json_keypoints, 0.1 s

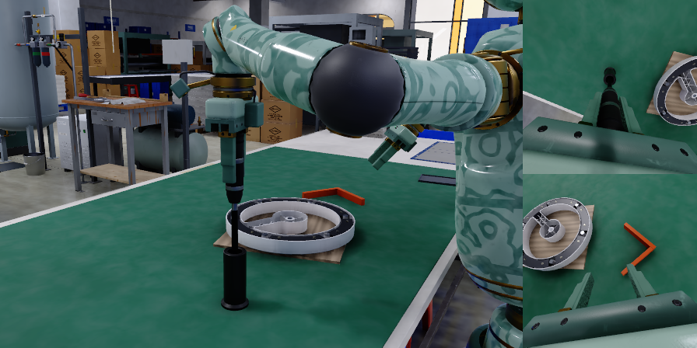R 488 -132 136, 45 45 -77, 71 -71 0, 60. L 344 490 234, -1 0 -100, 49 -87 0, 29. Base. Camera -213 941 417, 71 -66 -25, -67 -74 1
{"right": {"points": [434.1, -186.8, 228.3, 460.2, -104.0, 136.3, 516.7, -160.7, 136.1]}, "left": {"points": [344.4, 489.8, 354.2, 356.0, 468.5, 234.2, 331.6, 511.3, 234.3]}, "base": [0.0, 0.0, 0.000]}

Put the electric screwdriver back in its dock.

{"right": {"points": [434.3, -186.9, 228.2, 460.4, -104.2, 136.1, 516.8, -160.9, 135.9]}, "left": {"points": [344.3, 491.2, 325.8, 353.7, 474.3, 205.7, 334.3, 508.5, 205.8]}}
